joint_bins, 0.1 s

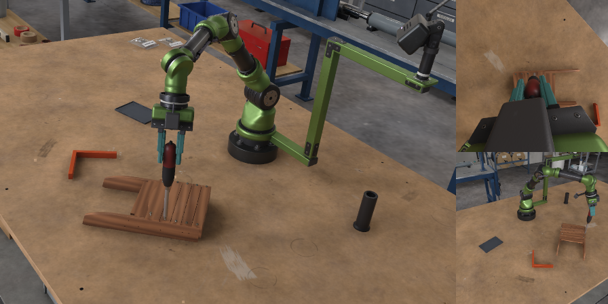R joints 3 36 41 67 -41 82 -43, 500 223 1004, 17 22 -96, 79 -61 0, 31. Camera 1159 1131 1696, -59 -63 -51, -77 62 11

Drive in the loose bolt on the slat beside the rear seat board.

128 128 128 129 128 127 128 0
